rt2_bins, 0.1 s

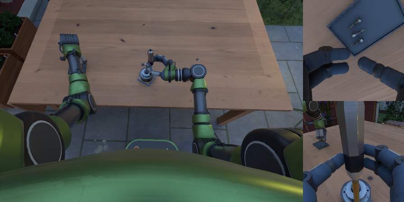R 543 17 204, 62 78 -12, 79 -62 4, 22, tips 0 -19 143, 12 20 146, -12 19 145. L 643 470 48, 1 -1 -100, 61 79 0, 10, tips 0 14 129, 12 -13 131, -12 -13 131. Base. Camera 90 3 825, 36 1 -93, 3 -100 0

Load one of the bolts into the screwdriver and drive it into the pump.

0 128 128 127 128 128 128 240 128 128 128 128 128 128 128 128 128 128 128 128 128 128 128 234 128 128 128 128 128 128 128 128 128 128 128 128
